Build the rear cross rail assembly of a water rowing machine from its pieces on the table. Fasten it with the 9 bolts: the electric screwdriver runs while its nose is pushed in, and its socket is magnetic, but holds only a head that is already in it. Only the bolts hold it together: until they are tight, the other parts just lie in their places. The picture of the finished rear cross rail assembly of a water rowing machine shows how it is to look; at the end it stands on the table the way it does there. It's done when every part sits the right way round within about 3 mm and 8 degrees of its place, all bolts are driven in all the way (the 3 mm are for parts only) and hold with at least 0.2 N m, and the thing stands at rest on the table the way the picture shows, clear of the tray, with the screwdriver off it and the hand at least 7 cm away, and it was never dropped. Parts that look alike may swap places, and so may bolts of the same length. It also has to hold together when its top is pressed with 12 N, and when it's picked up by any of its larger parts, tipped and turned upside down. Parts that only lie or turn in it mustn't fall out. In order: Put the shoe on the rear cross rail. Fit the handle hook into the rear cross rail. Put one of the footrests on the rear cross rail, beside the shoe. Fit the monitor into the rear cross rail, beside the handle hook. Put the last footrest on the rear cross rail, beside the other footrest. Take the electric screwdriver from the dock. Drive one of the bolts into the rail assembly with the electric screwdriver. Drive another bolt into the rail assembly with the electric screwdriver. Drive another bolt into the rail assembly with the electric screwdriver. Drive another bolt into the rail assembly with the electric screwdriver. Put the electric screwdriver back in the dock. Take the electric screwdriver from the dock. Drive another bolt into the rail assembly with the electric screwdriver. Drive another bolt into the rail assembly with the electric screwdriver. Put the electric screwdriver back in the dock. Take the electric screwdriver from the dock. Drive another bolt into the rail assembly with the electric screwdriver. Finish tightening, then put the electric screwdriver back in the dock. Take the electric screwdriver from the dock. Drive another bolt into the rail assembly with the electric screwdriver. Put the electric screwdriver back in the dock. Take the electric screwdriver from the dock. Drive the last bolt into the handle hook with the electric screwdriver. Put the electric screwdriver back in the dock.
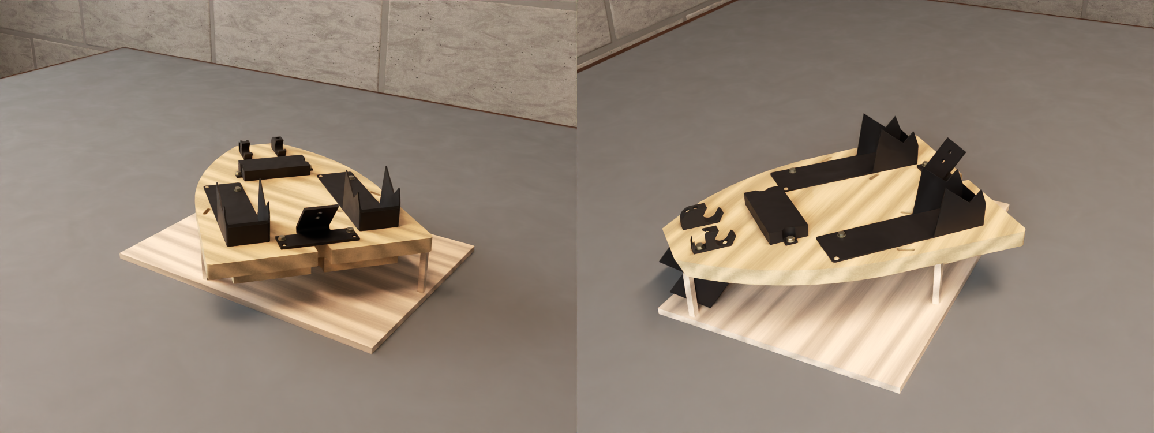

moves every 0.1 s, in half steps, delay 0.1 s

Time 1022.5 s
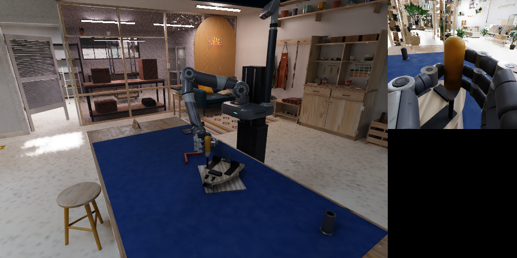C521 R516630525519497402402500481028t500476673i530527678m500527678r470527678e486542632

Rt500519493i500484494m500485495r500484494
R500508500i500485495m500487496r500486495
Rt500521492i500486495
hold
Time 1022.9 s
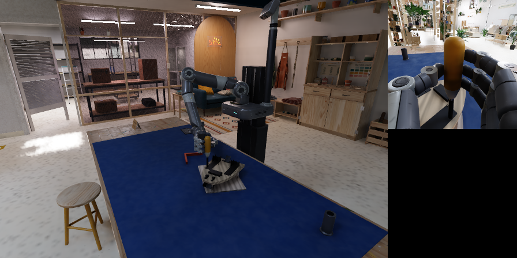C521 R516630525519497402402500481028t500475674i530526678m500526678r470526677e486542632

hold
hold
Re498510510
hold
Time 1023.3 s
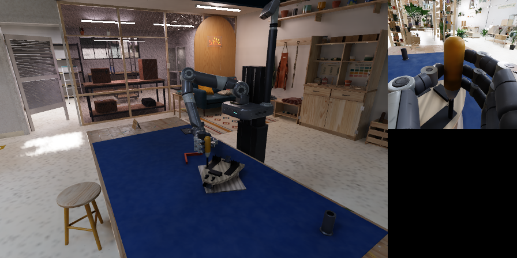C521 R516630525519497402402500481028t500475674i530526678m500526678r470526677e486542632

hold
Ri500487496
hold
R500504500500498500500
R499500498502492499500
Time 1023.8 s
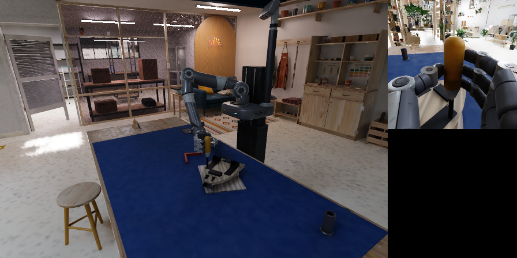C521 R516630525519497402402500481028t500475674i530526678m500526678r470526677e486543633

R499498498502490499500
R500496500
R500492500
R500486500
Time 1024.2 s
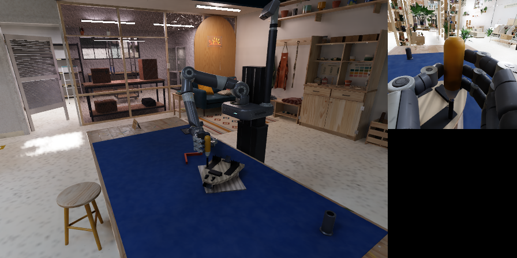C521 R516629525524498403403501476028t500475674i530526678m500526678r470526677e487540632

R502478499
R501476502
R501480504
R500486503
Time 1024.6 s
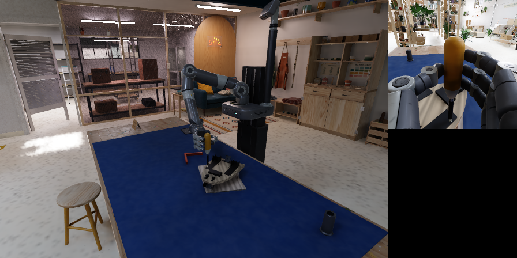C521 R516624525523498403403501476028t500474675i530526678m500526678r470526677e488536633

R498492501500502500500
R500496500
hold
hold
